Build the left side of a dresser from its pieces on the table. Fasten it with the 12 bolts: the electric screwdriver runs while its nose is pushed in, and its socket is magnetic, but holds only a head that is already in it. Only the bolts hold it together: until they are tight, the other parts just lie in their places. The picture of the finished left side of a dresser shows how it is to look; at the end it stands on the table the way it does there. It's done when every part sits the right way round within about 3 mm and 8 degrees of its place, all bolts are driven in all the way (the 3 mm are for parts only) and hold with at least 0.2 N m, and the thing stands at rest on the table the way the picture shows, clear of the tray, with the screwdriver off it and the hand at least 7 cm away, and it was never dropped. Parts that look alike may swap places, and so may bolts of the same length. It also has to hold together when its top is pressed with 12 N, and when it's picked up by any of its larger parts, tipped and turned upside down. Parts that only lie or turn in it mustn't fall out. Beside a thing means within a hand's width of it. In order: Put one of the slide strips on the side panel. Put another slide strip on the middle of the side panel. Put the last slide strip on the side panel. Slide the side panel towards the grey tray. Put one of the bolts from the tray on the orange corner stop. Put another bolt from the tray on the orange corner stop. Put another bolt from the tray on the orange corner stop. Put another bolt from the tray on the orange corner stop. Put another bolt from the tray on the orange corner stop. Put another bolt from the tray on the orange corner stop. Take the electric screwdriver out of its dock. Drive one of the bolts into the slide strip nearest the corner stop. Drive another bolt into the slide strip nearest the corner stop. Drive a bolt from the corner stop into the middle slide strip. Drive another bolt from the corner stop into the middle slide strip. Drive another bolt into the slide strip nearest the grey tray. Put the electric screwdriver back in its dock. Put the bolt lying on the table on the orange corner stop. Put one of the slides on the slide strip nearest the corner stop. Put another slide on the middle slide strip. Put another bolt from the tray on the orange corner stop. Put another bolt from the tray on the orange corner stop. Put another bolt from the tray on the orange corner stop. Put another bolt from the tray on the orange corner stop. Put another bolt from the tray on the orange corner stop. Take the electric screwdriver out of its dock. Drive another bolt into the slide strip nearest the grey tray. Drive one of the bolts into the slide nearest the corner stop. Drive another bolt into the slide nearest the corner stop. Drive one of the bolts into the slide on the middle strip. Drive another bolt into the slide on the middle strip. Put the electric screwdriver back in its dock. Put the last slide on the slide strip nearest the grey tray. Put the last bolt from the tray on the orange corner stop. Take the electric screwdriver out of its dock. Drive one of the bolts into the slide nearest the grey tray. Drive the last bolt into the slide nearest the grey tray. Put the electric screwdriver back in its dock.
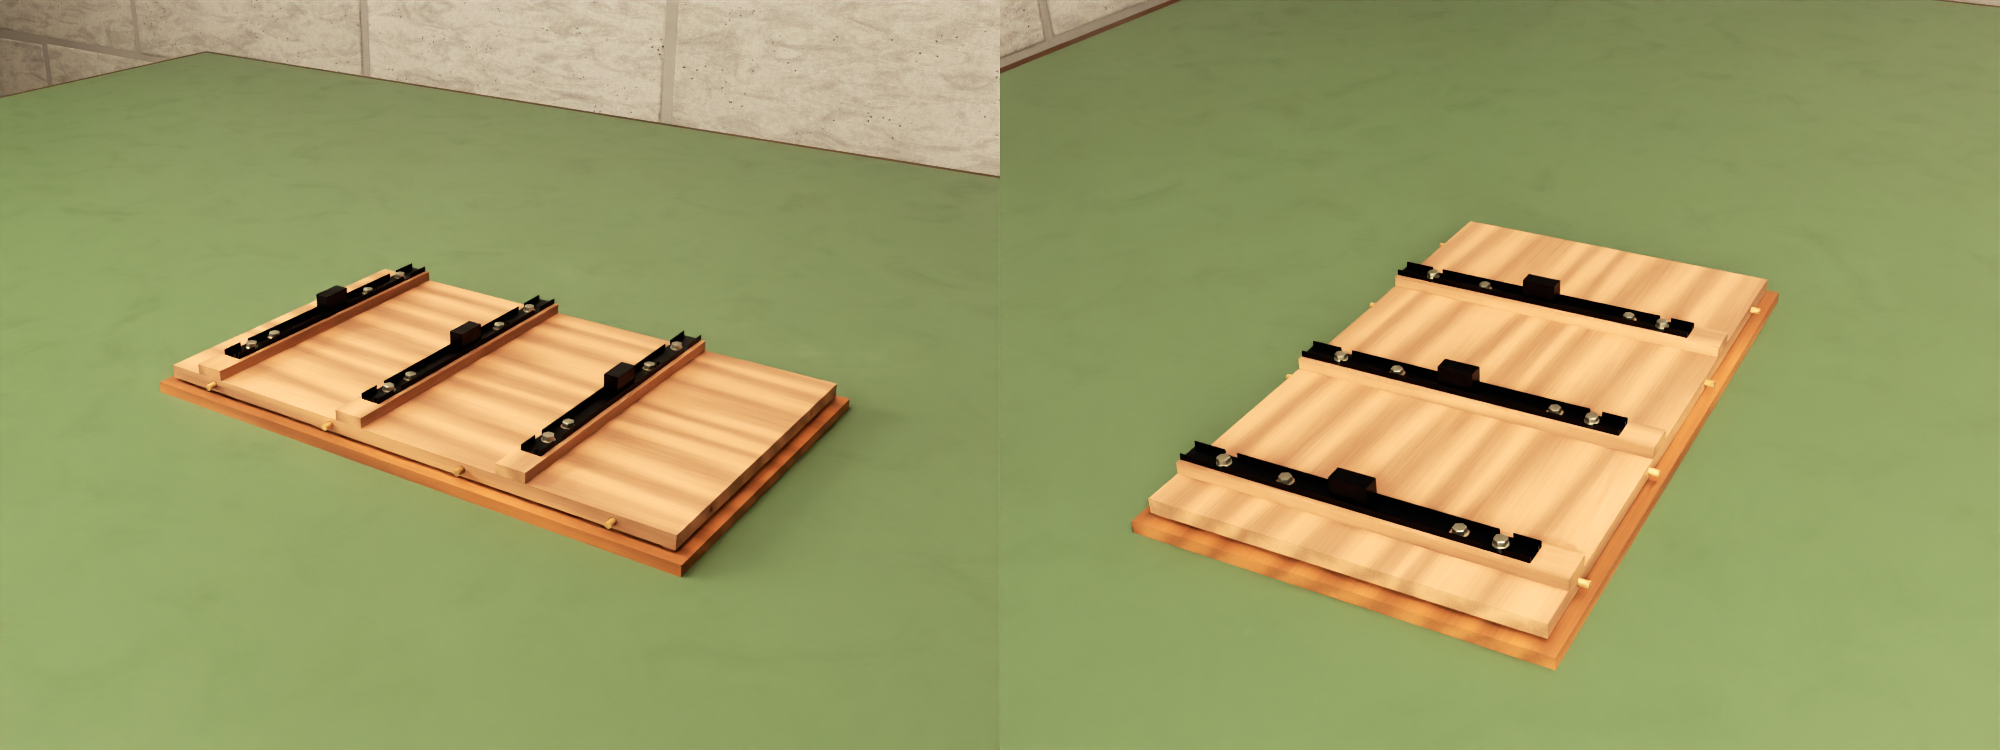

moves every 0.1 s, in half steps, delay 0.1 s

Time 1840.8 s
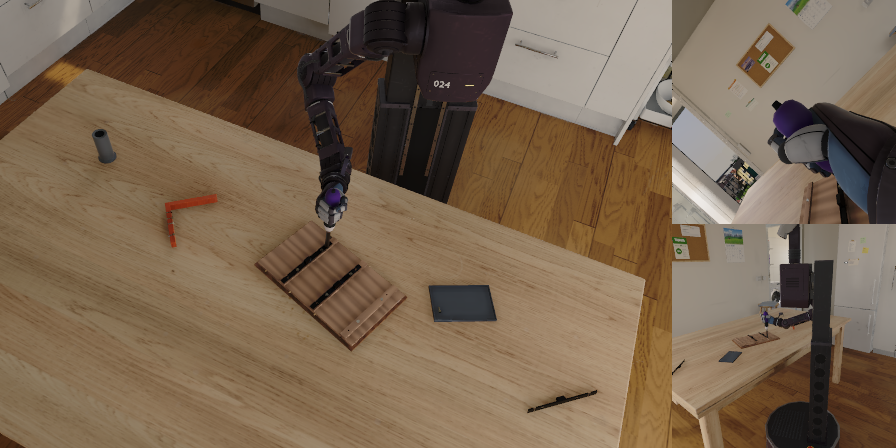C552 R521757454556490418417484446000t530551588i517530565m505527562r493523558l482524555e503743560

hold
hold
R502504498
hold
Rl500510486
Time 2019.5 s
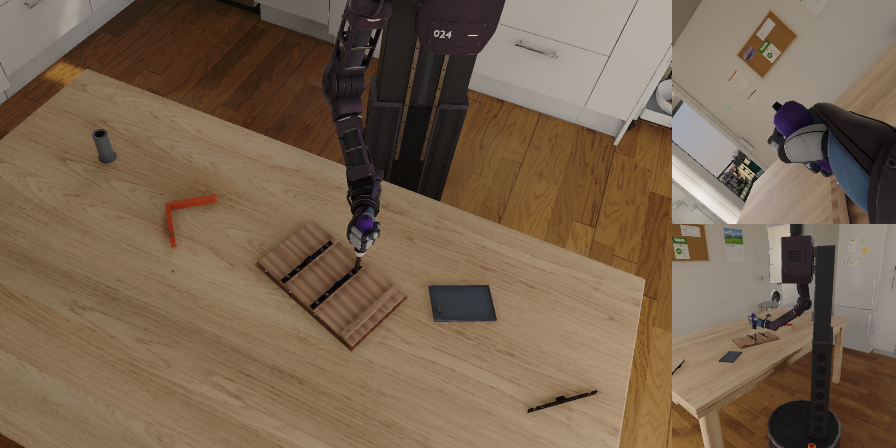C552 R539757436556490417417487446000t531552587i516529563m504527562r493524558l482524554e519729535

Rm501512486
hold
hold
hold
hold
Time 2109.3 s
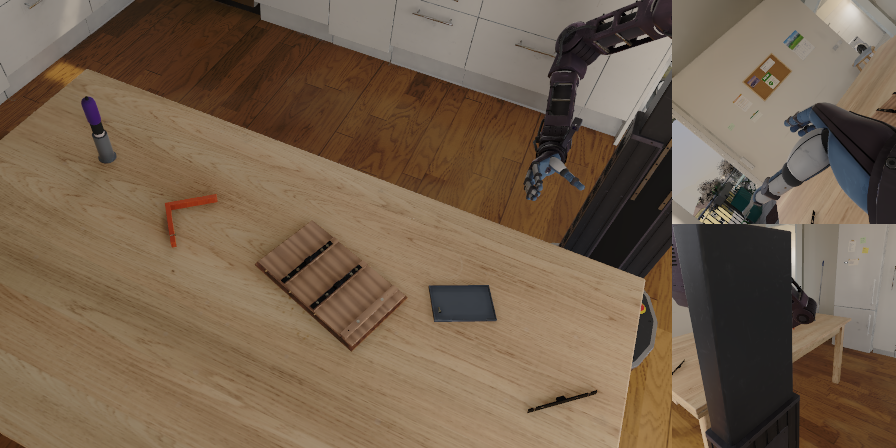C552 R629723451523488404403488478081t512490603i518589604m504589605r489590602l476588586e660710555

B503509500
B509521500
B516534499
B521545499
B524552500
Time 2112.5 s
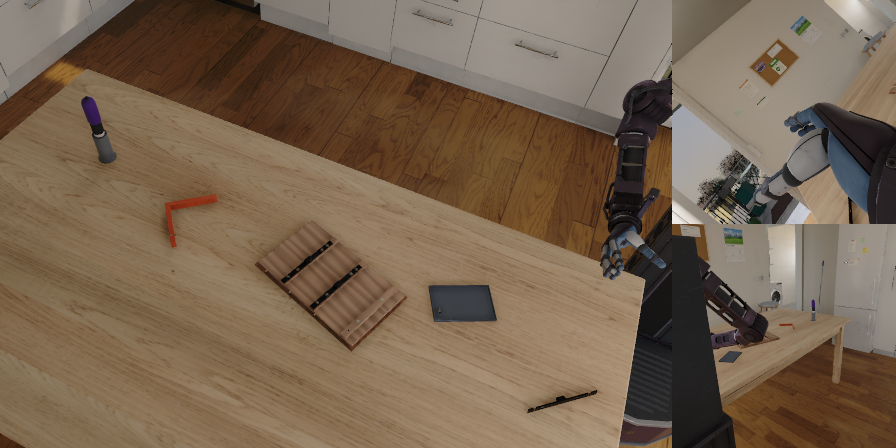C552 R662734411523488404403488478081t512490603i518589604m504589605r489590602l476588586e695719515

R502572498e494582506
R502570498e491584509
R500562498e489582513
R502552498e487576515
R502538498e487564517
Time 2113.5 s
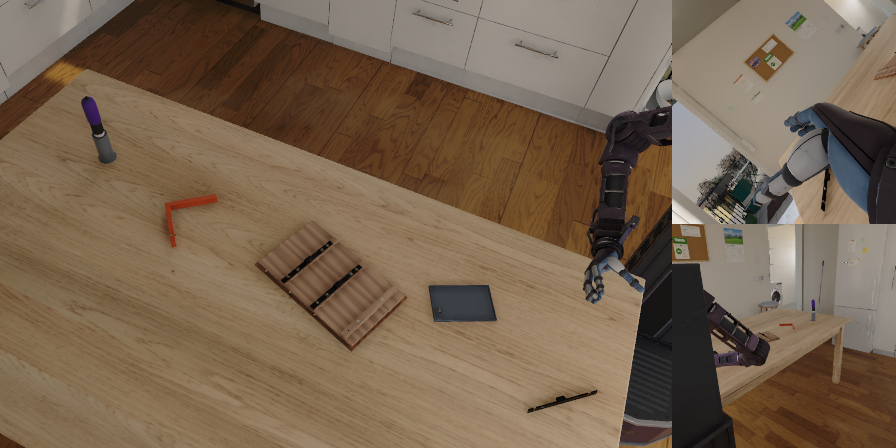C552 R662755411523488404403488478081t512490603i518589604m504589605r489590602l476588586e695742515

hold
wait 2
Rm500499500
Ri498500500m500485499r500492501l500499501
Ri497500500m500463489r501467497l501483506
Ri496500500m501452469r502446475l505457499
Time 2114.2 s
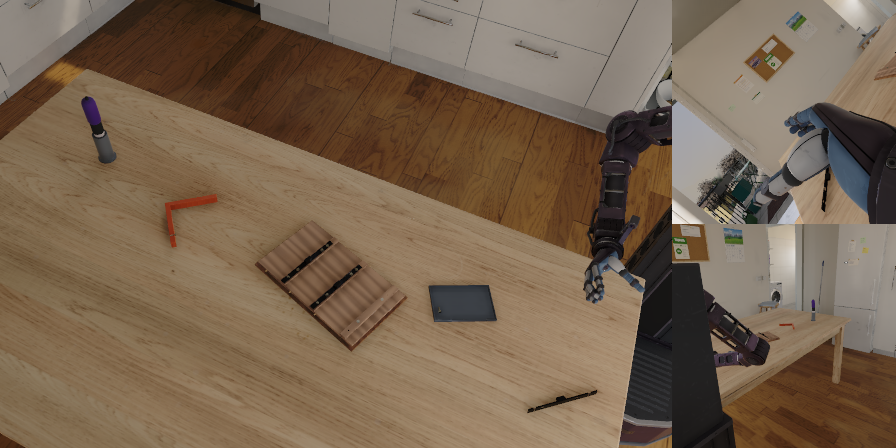C552 R662755411523488404403488478081t512489603i517589604m504581605r489586603l476587586e695742515

Ri497500500m502464462r502453458l506447476
Ri498500500m501482471r502475460l504463460
Rm501495487r501495475l501486466
Rm500498494l501500483
Rm500500496r500500496l501500495
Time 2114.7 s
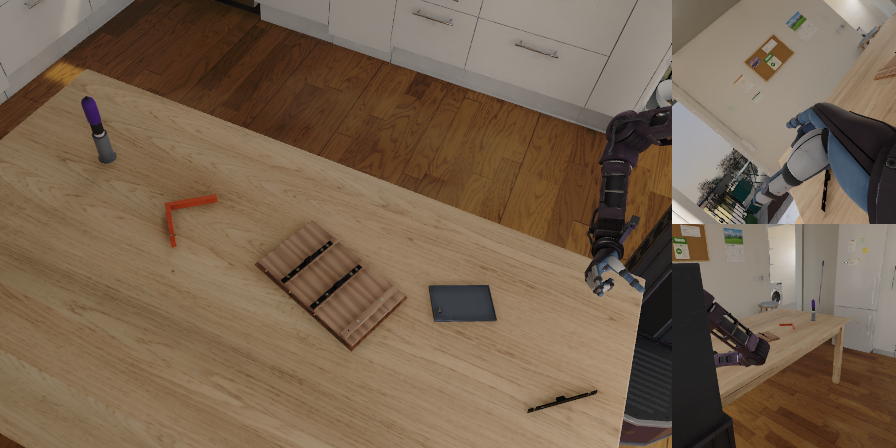C552 R662755411523488404403488478061t512489603i513589604m505537566r492533559l481533553e695742515

Rr500500498l501500498
hold
Rm500500499
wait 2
R497504492504498500500t500510501i499490501
R488516479510494499500t500511501i499488501
R477530460520488500500t500513501i500488501
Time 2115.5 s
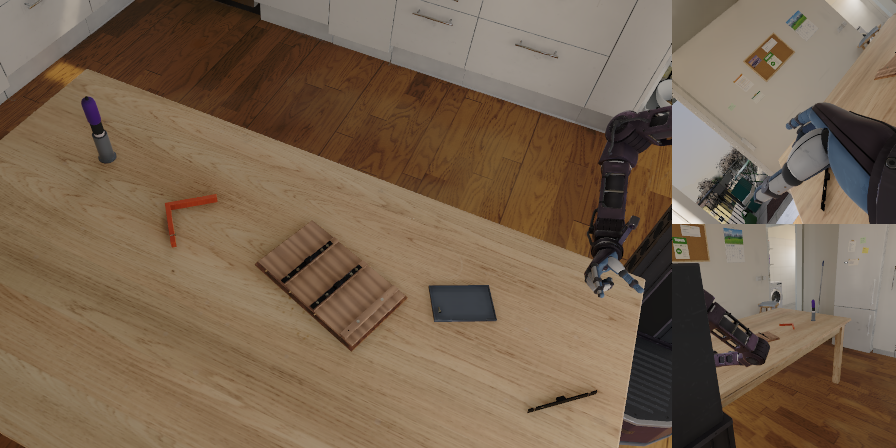C552 R662755411524488404403488478058t512491604i513587604m505537562r492533556l482533551e694742515

R468544441532482502500t500512500i500488500
R461552431544478505500t500512500i500487500
R457552429553476510500t500513500i500488500
R455550430559476513500t500504500i500497500
R457548433563480515500t501514498i502488498m500500498r500501498l500500498
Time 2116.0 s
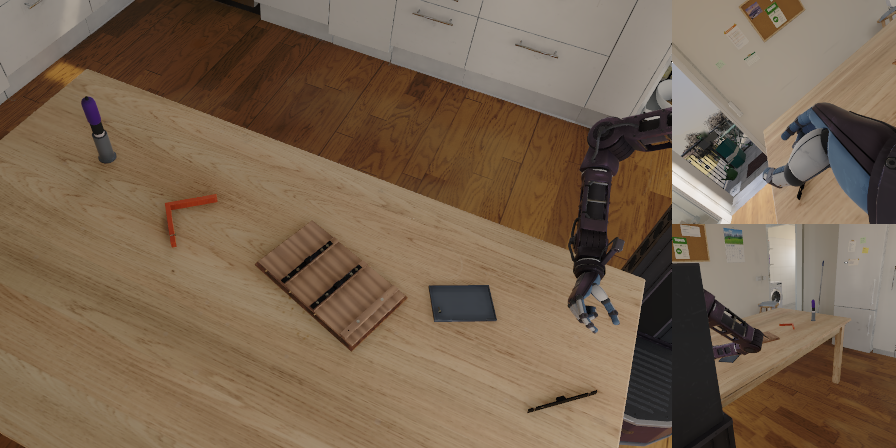C552 R654767396539520410409495459026t512512605i512565605m505537562r492533556l482533551e678738504

R457546433565486517500t502525494i503476494m500500497r500500497
R461546435567494519500t503535488i504467487
R467542437565502521500t500495501i499506501m500500502r500500501l500500501e491518411
R474540440561514521500t499483504i497518505m500500502r500500502
R478534446552522524500m500500503
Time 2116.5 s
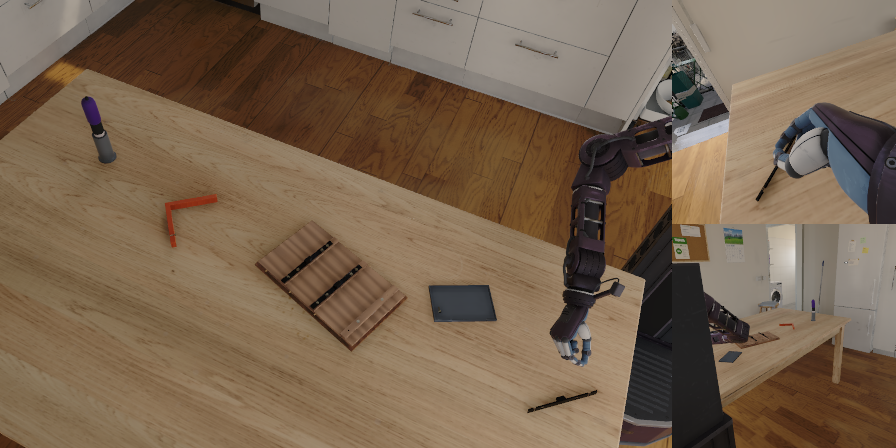C552 R644780381539567436412507453000t514531601i516548602m505537561r492534554l482533549e666734485

R483532455542528527500m500500501
R488534467530526526500
R493544481517518519500
R499550492507508511500
R502546498
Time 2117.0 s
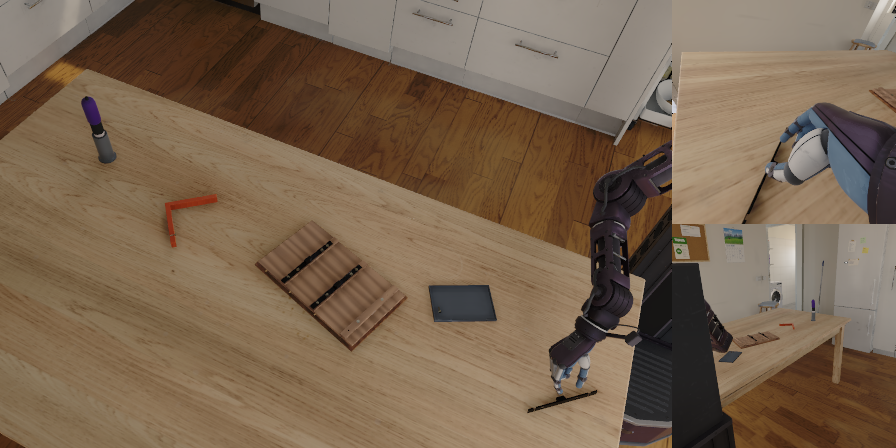C552 R639790372515587452404501471020t513517604i513562605m505537562r492534555l482533550e674743466

R504530500
R504514502
hold
hold
hold
hold
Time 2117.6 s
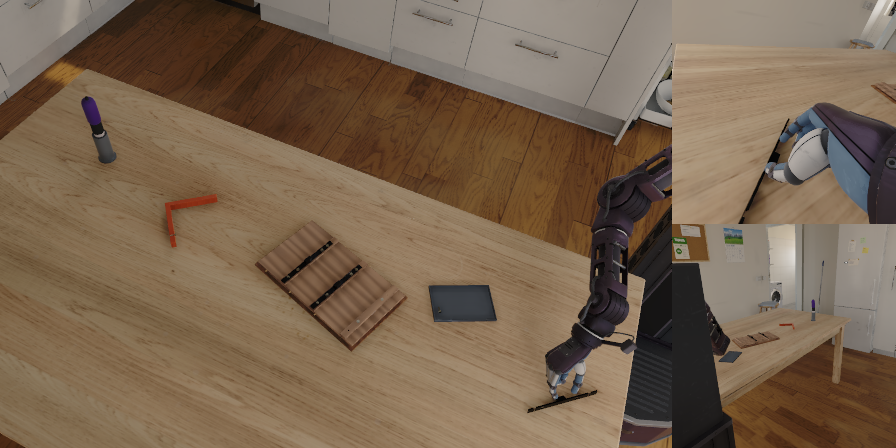C552 R640796373514587453404500472020t513517604i513562605m505537562r492534555l482533550e677746464

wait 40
R502502500
R502512500
R502520500
R502522498
R502520498500502502500
R502514498
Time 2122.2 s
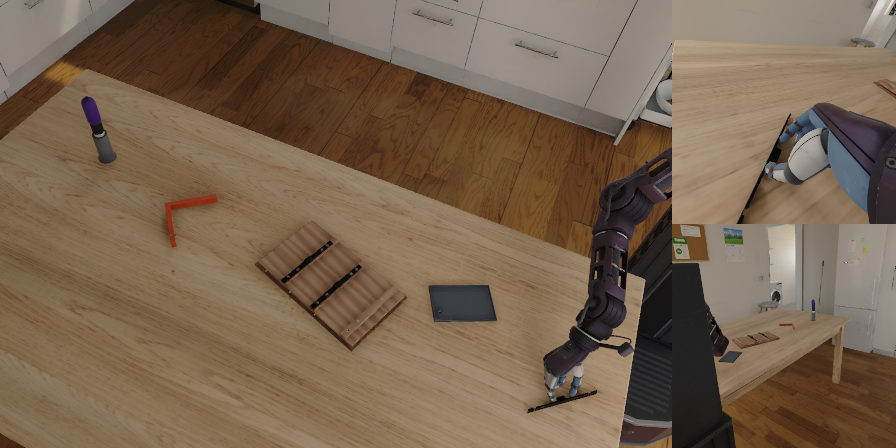C552 R639799372514587453404500472020t513517604i513562605m505537562r492534555l482533550e678746463

R504510500
R502504500
hold
hold
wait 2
Rt499500501
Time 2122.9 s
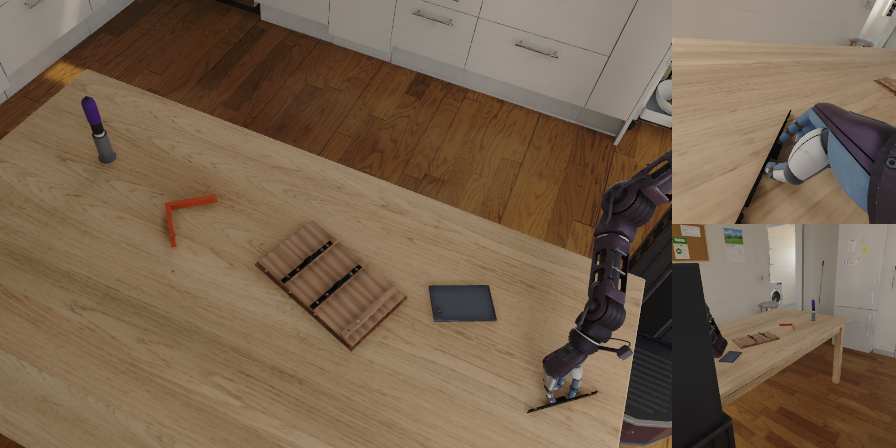C552 R640801372513587453404500473020t513517604i513562605m505537562r492534555l482533550e679747462

hold
hold
hold
Rt499500500
hold
hold
Rt499500499
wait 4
R502502498t498501500
hold
hold
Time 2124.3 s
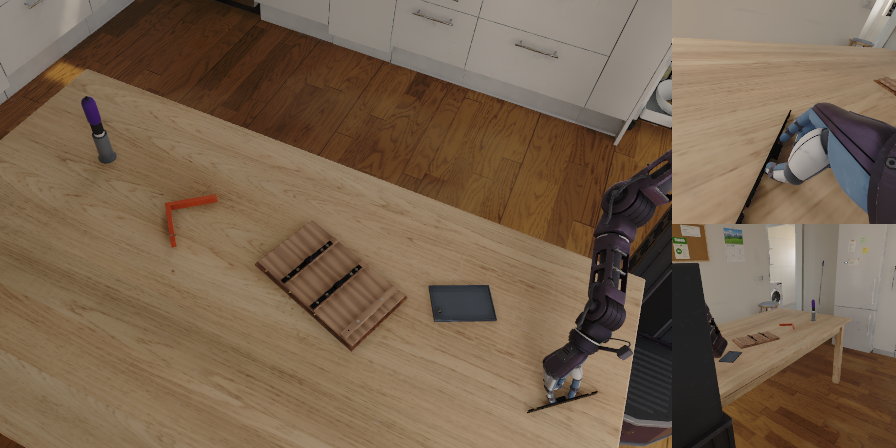C552 R640801372513587452404500473020t513517604i513562605m505537562r492534555l482533550e679747462

R500502498
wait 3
Ri500499500
Rt500505500i500495500
hold
Ri500495500
Rt500505500i500495500
Rt500505500i500495500
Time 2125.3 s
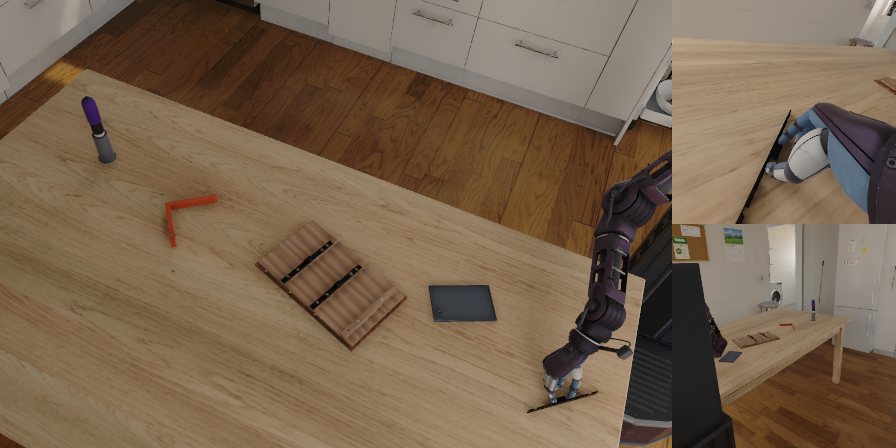C552 R640801372514587453404500473017t513518605i513557605m505537562r492534555l482533550e679747462

Rt500501500i500495500
Ri500495500
Ri501495500
Ri501494500
Ri501494500
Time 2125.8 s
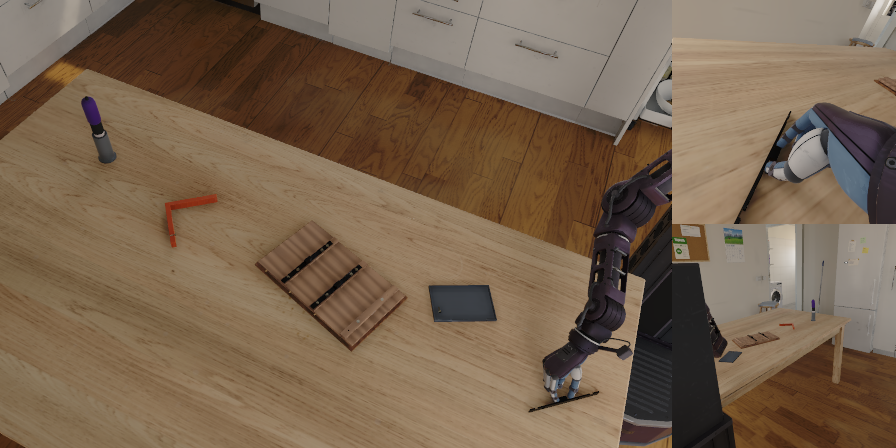C552 R640801372514587453404500473014t513517605i513551606m505537562r492534555l482533550e679747462

Ri500494500
Rt499503499
Rt500507499i501496498m500500499r500500499l500500499
Ri501497498m500500498r500500498l500500498
Rt500509499i501496498m500500497
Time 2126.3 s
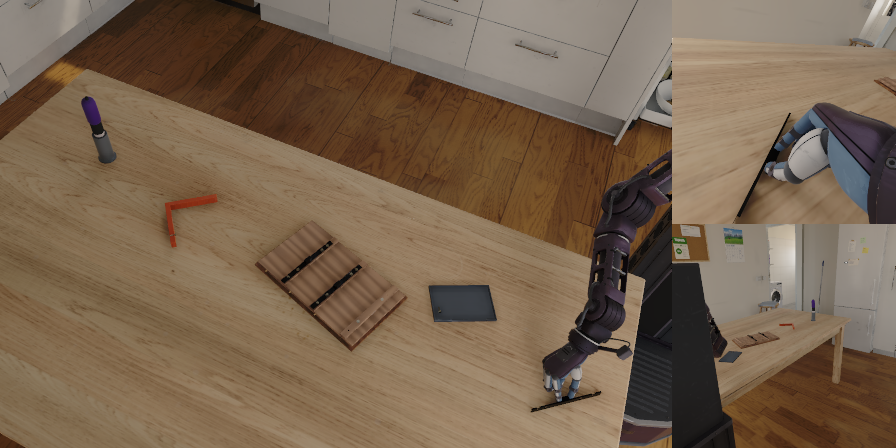C552 R640801372514587453404500473011t513517605i514545606m505537562r492534555l482533550e679747462

Rt500508499i500496499r500500498l501500498
Rm500500498r500501498
Rl500501499
hold
Rm500500499
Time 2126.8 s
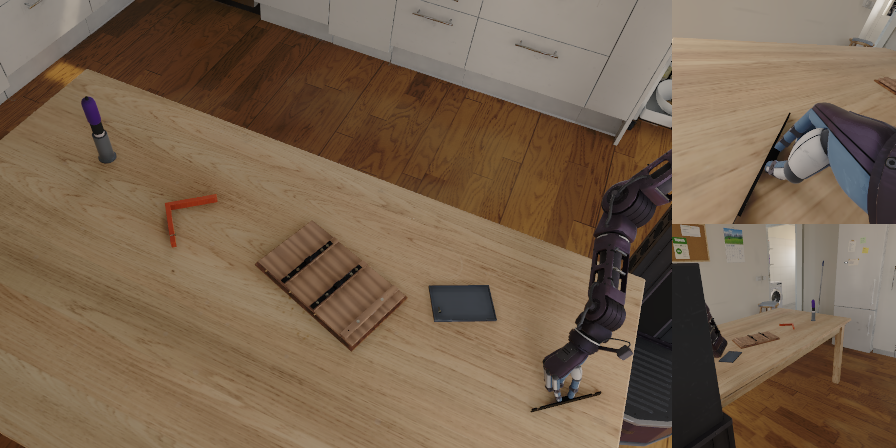C552 R640801372514587453404500472010t513518605i514545606m505537559r492534552l482534547e679747462

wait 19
Rt499508499
hold
R502500498
hold
R500500498
Rt500507499
hold
hold
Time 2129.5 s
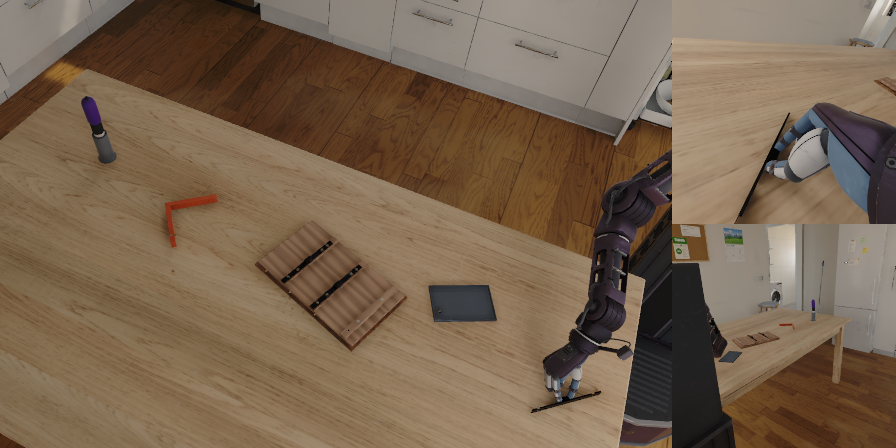C552 R640801372514587453404500473010t513519605i514546606m505537558r492534552l482534547e679747462

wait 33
R502496498
R502480500502498500500e485490507
R502462500504494502500
R500462498516482507500t501506499
R500474494529470512500
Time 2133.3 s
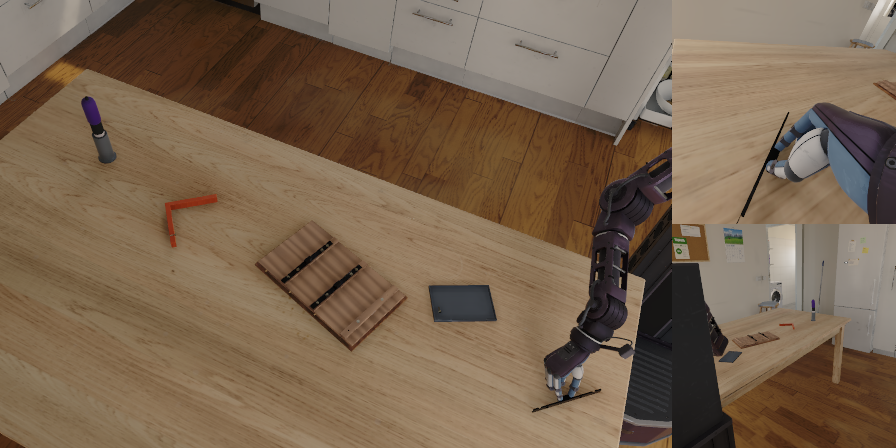C552 R640798372514588454404500471009t512520605i513546606m505537558r492534552l482534547e677746463

R503486492539460517500
R505490492541456519500
R506492494540454523500
R507494492538454527500
R506496494534454531500
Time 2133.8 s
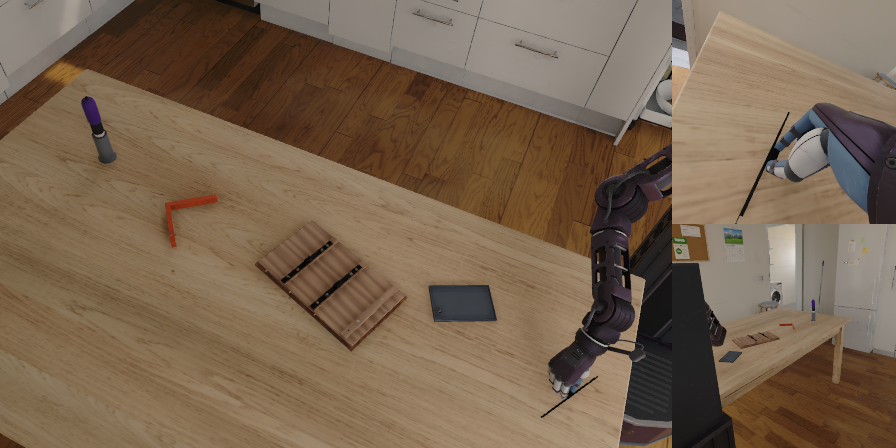C552 R640795371510598485418500443009t513520605i513546606m505537558r492534552l482534547e670738457

R508496495532454532500
R508496497529454534500
R508496497527454536500
R508498499525454538500
R510498499521454542500
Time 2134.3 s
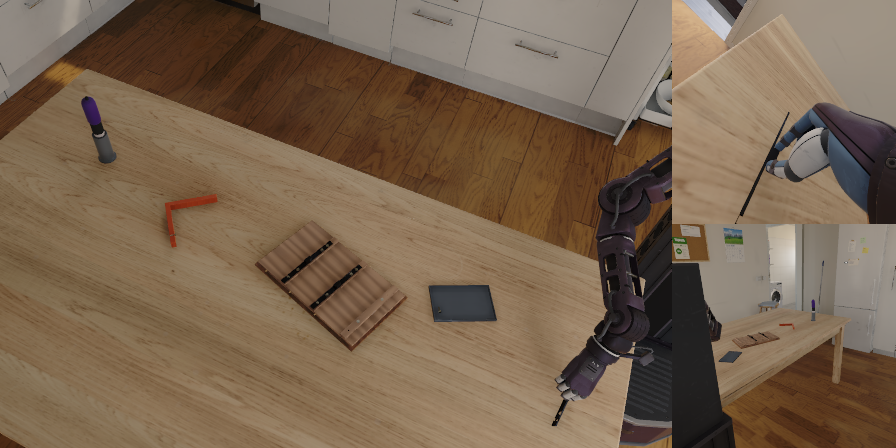C552 R641794371483598511446500416009t513520605i513546606m505537558r492534552l482534547e668734452

R510498499517454543500
R510498501513454543500
R508500503511456543500e493496514
R508502503507458543500
R508502503503460540500
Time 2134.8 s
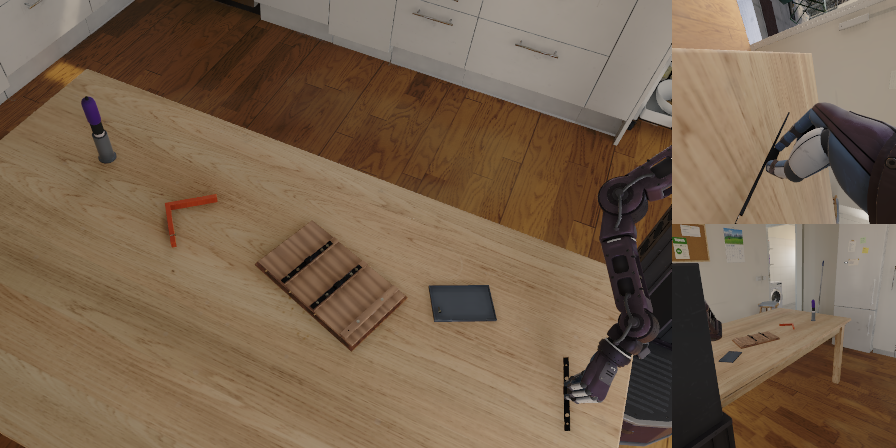C552 R641794371445583510482500402009t513520605i513546606m505537558r492534552l482534547e667734453

R508504503501464536500
R508512505500472528500
R506524502498480520500
R504532500499488510500
R502530498500496504500
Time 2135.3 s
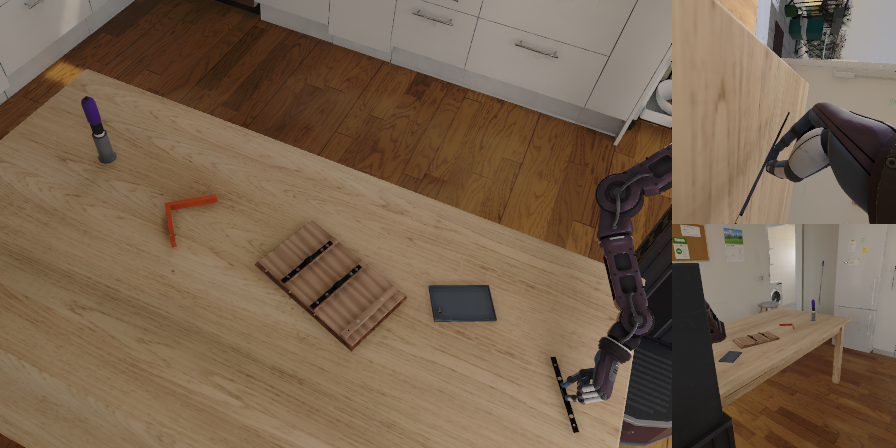C552 R642796371424565494508500400009t513520605i513546606m505537558r492534552l482534547e668736457

R502518500
hold
hold
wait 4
R502502500
R502504502
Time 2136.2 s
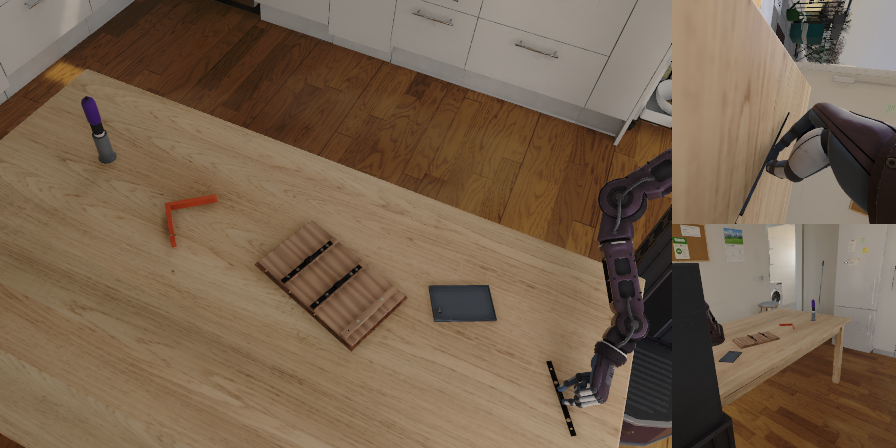C552 R642800371423564492510500401009t513520605i513546606m505537558r492534552l482534547e670738456

R502506502
R500504502
hold
hold
hold
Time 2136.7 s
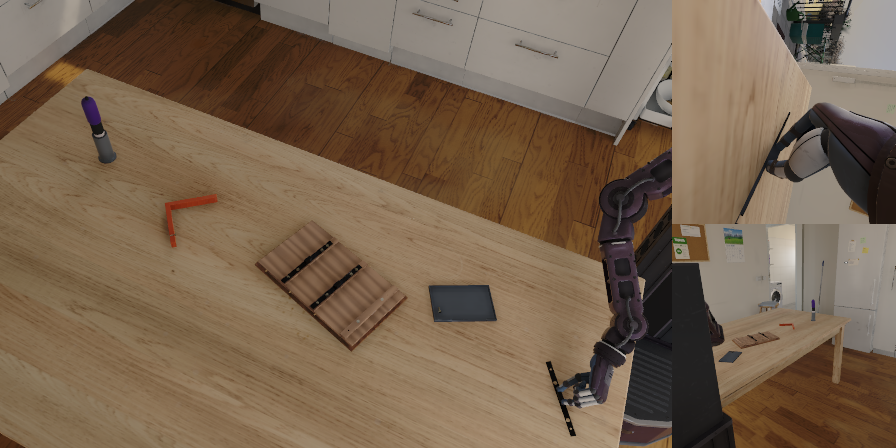C552 R642801371423564492510500401009t513520605i513546606m505537558r492534552l482534547e671738456

hold
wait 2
Rt501504499i501496499
Rt500501500i500499500
Rt500499500i500501500
Rt500497500i500503500
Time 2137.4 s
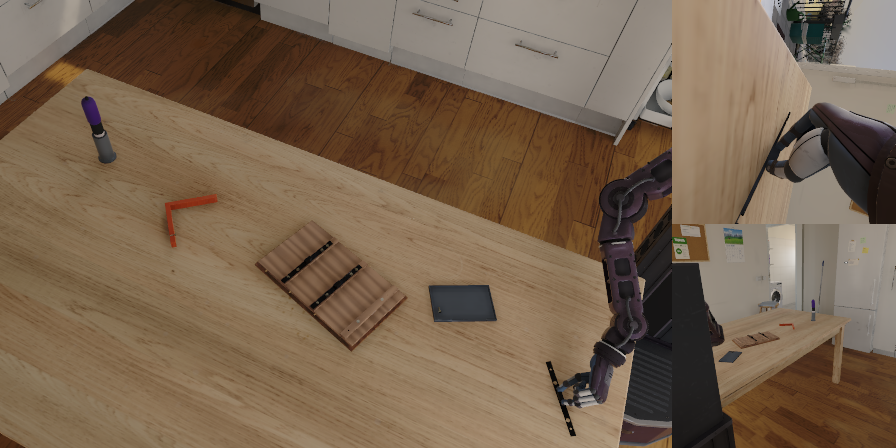C552 R642801372423564492510500401010t513520605i513547606m505537558r492534552l482534547e671738456

Rt500495500i499505499
Rt500490499i499517498m500500502r500500502l500500501
Rt500495500i499514499l500499502
Rt500501500i500510500
Rt500505500i500502500m500500502r500500502l501499502
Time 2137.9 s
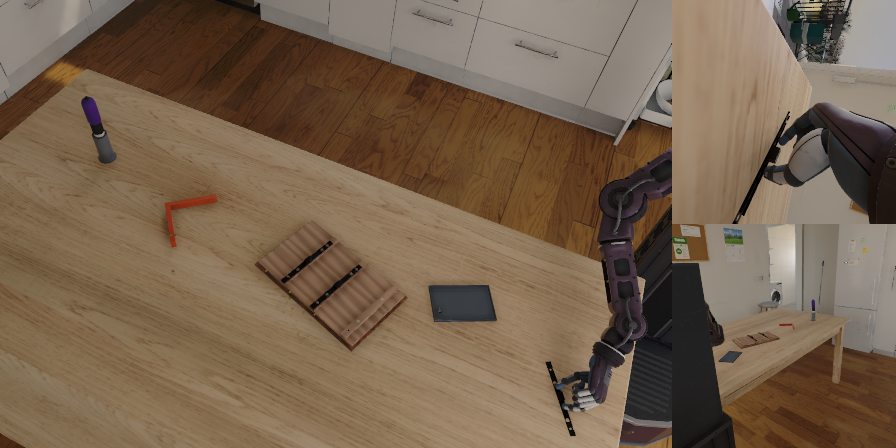C552 R641802372423564492510500401024t512512604i513560605m505537559r492534553l482534548e671738456

hold
R504496500m500500502
R512484501
R520470504
R524464504
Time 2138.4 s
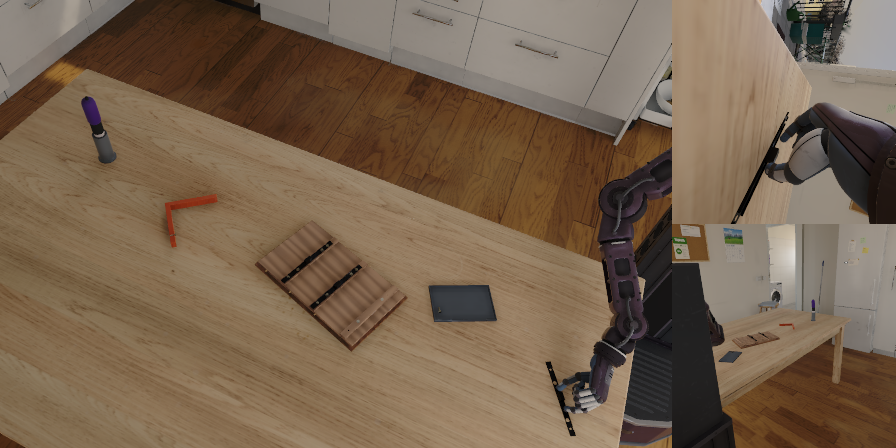C552 R642801372423564492510500401020t513516604i513562605m505536562r492534555l482533550e670738456

R520470502
R512482501
hold
hold
hold
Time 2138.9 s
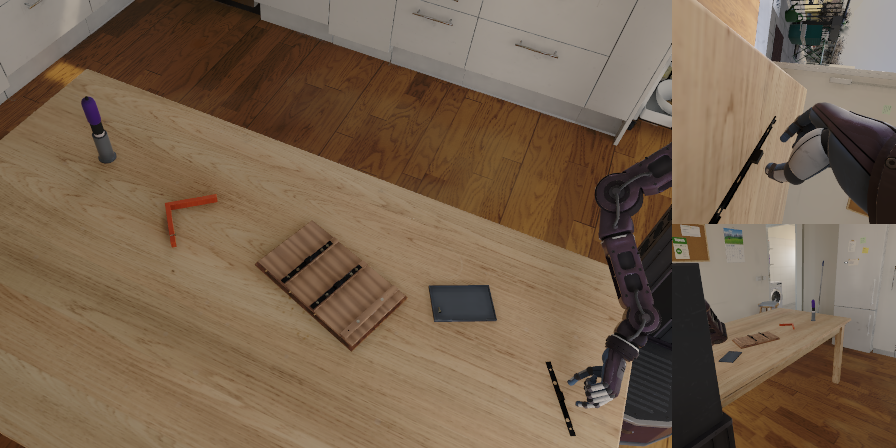C552 R645795372423564492510500401020t513517604i513562605m505537562r492534555l482533550e668736459

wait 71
R502498500
R502490500
R502480500
R502470500
R502466498
R502468498
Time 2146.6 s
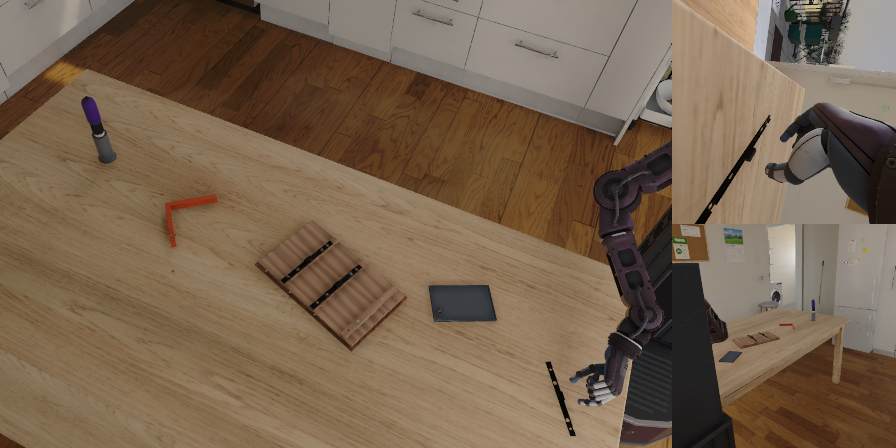C552 R646791372423564492510500401020t513517604i513562605m505537562r492534555l482533550e667735459

R502474498
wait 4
R502498500
hold
B500500501
B500503508
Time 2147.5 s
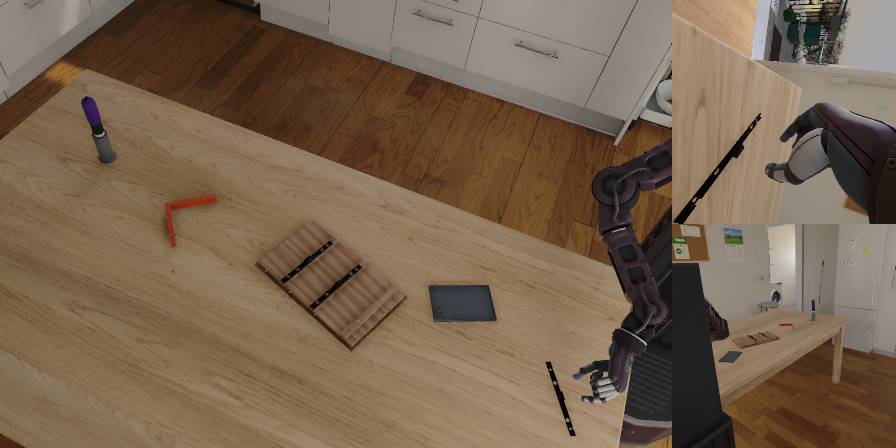C552 R646787372423564492510500401020t513517604i513562605m505537562r492534555l482533550e665733460

B501507522
B501512538
B501517553
B501520563
B501522571
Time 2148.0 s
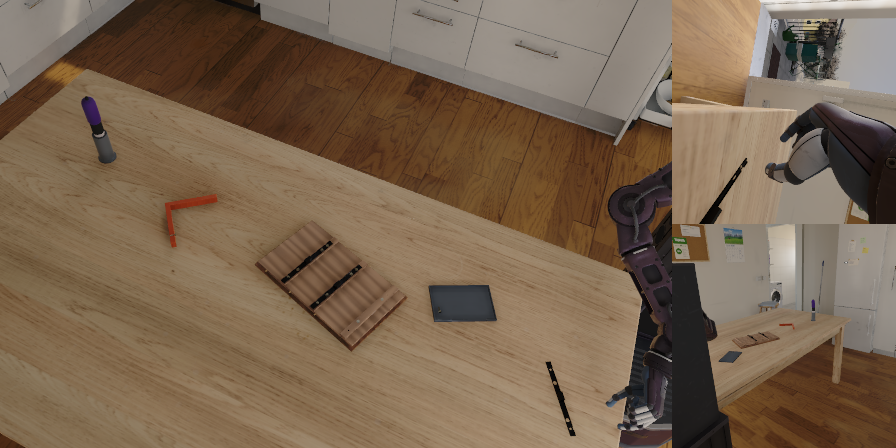C552 R663787355425564483522500403020t513517604i513562605m505537562r492534555l482533550e671733447

B500524574
B500524572
B501522569
B501518560
B501515549
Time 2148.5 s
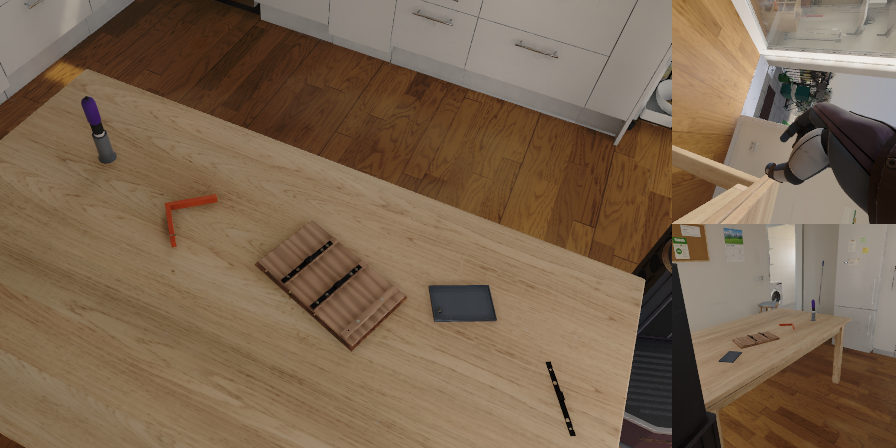C552 R707787327431564465546501411020t513517604i513562605m505537562r492534555l482533550e690733418

B500511534
B500506517
hold
hold
hold
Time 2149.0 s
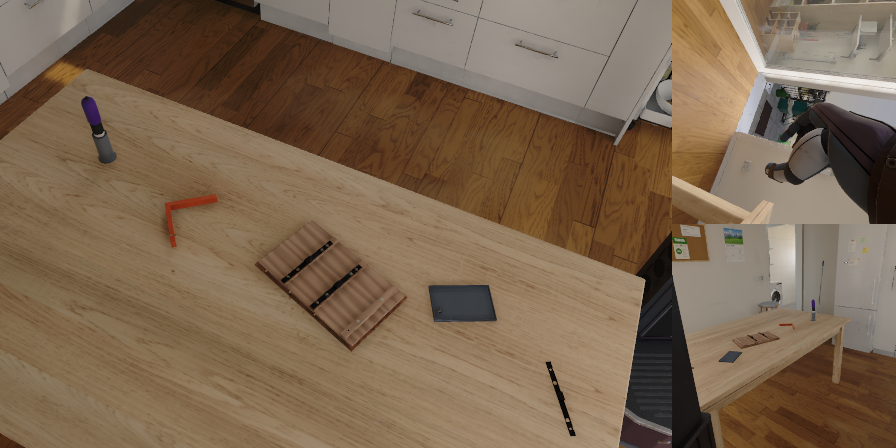C552 R722787320435564459553500415020t513517604i513562605m505537562r492534555l482533550e701733408

hold
hold
hold
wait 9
Rt500503500i500497500
R489498509500508494500t500504500i500496500
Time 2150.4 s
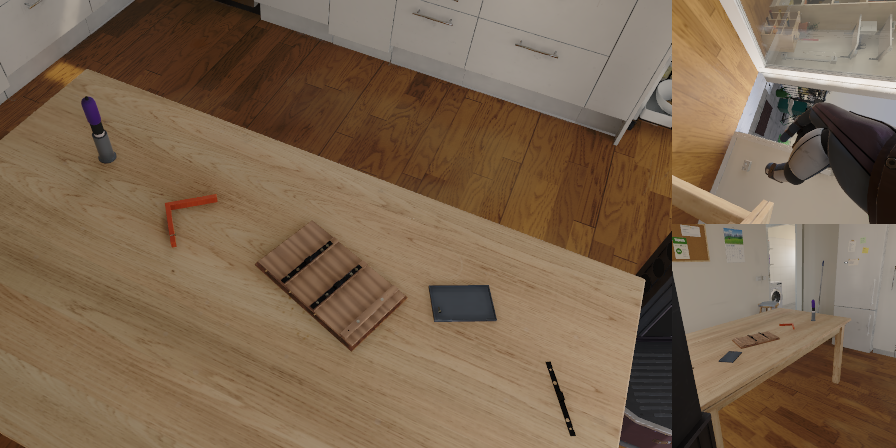C552 R722787320435564459553500415020t513517604i513562605m505537562r492534555l482533550e701733408

R472496520501516486500t500502500i500498500
R449494534502528476500t501507499i501493499
R433494541502538470500t501516496i502484496m500500498r500500498l500500498
R418494546503546466500t502523492i503478492m500500497
R412496550503550464500t499496501i499504501m500500501r500499501l500500501
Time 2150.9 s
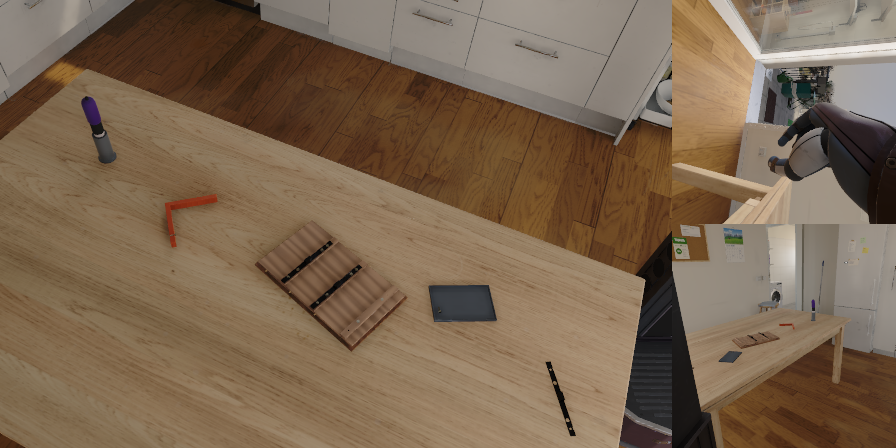C552 R712787327439575473535494406002t513528603i514550603m505537561r492534554l482533549e696731413

R410496551503554466500m500500502r500500502l500500501
R412496553500556468500t499487504m500500502
R414496556500556470500m500500501e465468535
R414496556500556472500
R414496552498556474500
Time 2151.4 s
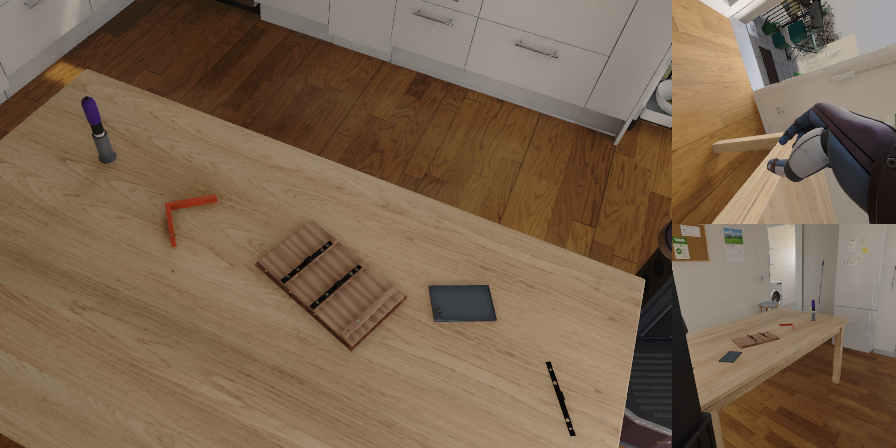C552 R691786341457590497488491401013t512521604i513557605m505536562r492534556l482533550e687726423

R414498550498558476500
R414500550496560478500
R416502550496560480500
R418502552493560481500
R420500552493560483500
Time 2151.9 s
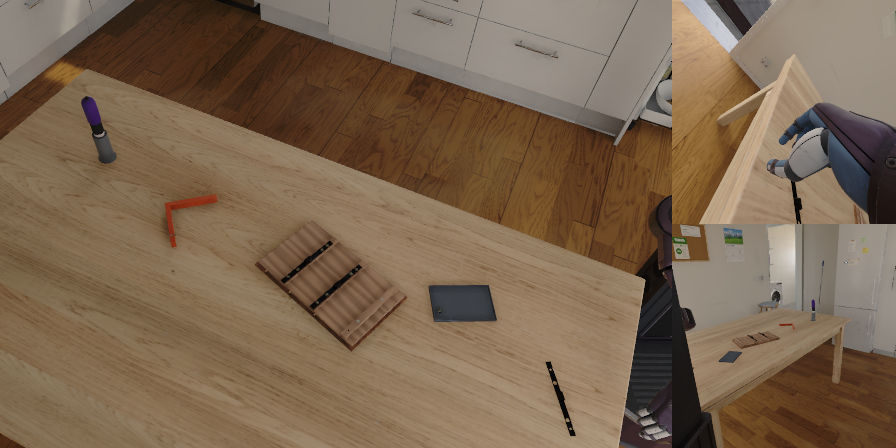C552 R672786352476597510445495416013t513521605i513557605m505536563r492534556l482533550e681719430

R420498552491562485500
R422498552491562487500
R426496551489560489500e489480511
R428496549489558491500
R436496545486552493500
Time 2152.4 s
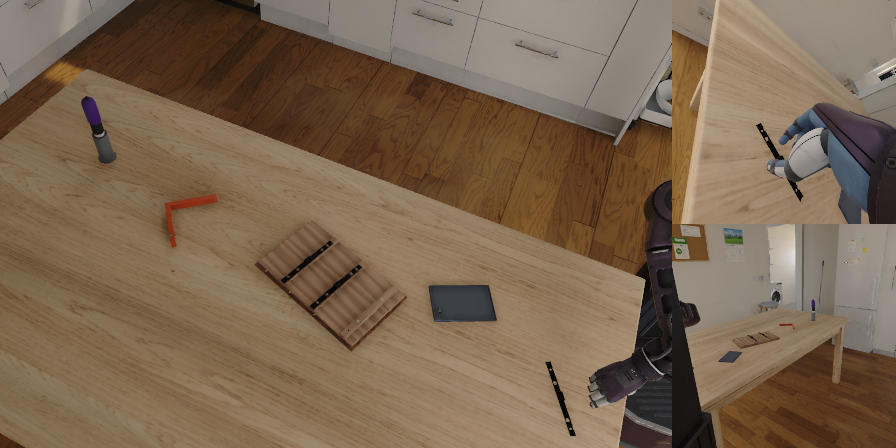C552 R651786365495600509409499459013t513521605i513557605m505536563r492534556l482533550e678714434

R443500540488548495500
R460514531490536497500
R477532518494524500500
R491540509498510500500
R498534502
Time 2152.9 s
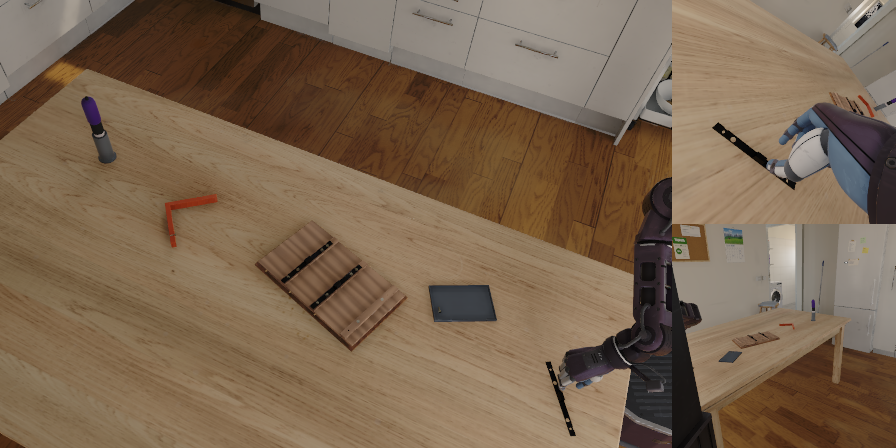C552 R640790373501600501401501489013t513521605i513557605m505536563r492534556l482533550e678714435

R500520500
hold
hold
hold
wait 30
R502504500
